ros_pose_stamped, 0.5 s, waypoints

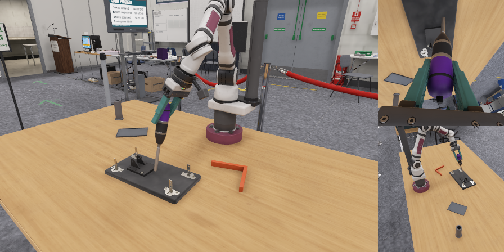R 421 7 974, 21 -44 -87, 97 0 23, 36. Camera 907 504 1232, -73 -57 -38, -62 79 0
pose: {position: {x: 0.4206, y: 0.0075, z: 0.9744}, orientation: {x: 0.704, y: 0.665, z: -0.077, w: 0.239}}
gripper: {position: 0.0355}

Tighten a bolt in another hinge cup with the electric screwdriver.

pose: {position: {x: 0.4554, y: 0.0845, z: 0.9965}, orientation: {x: 0.638, y: 0.741, z: -0.135, w: 0.159}}
gripper: {position: 0.0261}
